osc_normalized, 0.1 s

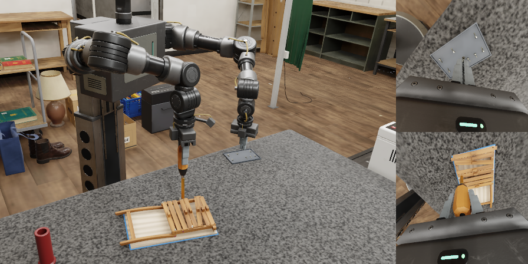R 507 -263 212, 0 0 -100, 73 -68 0, 31. L 539 200 59, -2 15 -99, 99 12 0, 2. Base. Camera 1045 -1163 829, -43 79 -44, 87 50 5

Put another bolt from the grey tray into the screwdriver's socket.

[0.000, 0.000, 0.000, 0.000, 0.000, 0.000, 1.00, -0.006, -0.036, 0.011, 0.034, -0.002, -0.196, 0.94, 0.000, 0.000, 0.000]
